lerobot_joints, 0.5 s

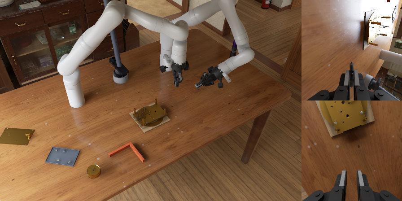R joints 52 42 1 61 -1 77 -161, 424 132 217, 0 0 -100, -94 34 0, 16. L joints -32 51 -10 96 -30 78 51, 423 310 116, -28 -77 -57, -3 -59 81, 5. Camera 1343 -610 1194, -61 39 -69, 53 85 0
{"right_j1.pos": 52.0, "right_j2.pos": 42.3, "right_j3.pos": 0.9, "right_j4.pos": 60.9, "right_j5.pos": -0.7, "right_j6.pos": 77.1, "right_j7.pos": -161.2, "right_grip.pos": 19, "left_j1.pos": -32.3, "left_j2.pos": 51.1, "left_j3.pos": -10.3, "left_j4.pos": 95.5, "left_j5.pos": -29.8, "left_j6.pos": 77.8, "left_j7.pos": 51.4, "left_grip.pos": 6}

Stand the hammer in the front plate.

{"right_j1.pos": 52.0, "right_j2.pos": 42.2, "right_j3.pos": 0.8, "right_j4.pos": 60.9, "right_j5.pos": -0.7, "right_j6.pos": 77.0, "right_j7.pos": -161.1, "right_grip.pos": 19, "left_j1.pos": -37.3, "left_j2.pos": 59.7, "left_j3.pos": -23.6, "left_j4.pos": 94.3, "left_j5.pos": -29.5, "left_j6.pos": 77.7, "left_j7.pos": 80.3, "left_grip.pos": 0}
